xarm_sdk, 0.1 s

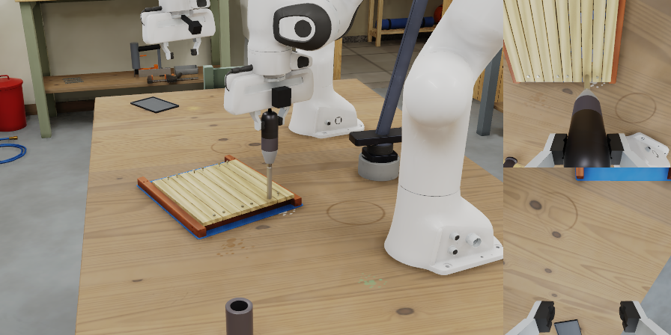R 440 -330 259, -5 14 -99, 93 36 0, 60. L 309 130 207, 1 0 -100, -93 -36 -1, 36. Camera 587 1299 625, -18 -90 -40, -98 21 -2
right.set_servo_cartesian([439.8, -330.5, 258.9, 180.0, -8.6, 111.3])
right.set_gripper_position(639)
left.set_servo_cartesian([309.0, 130.2, 207.4, -179.6, -0.2, -69.0])
left.set_gripper_position(381)

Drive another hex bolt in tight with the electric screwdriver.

right.set_servo_cartesian([439.9, -330.4, 258.9, 180.0, -8.6, 111.3])
left.set_servo_cartesian([308.3, 130.2, 206.0, -179.6, -0.1, -69.0])
left.set_gripper_position(0)
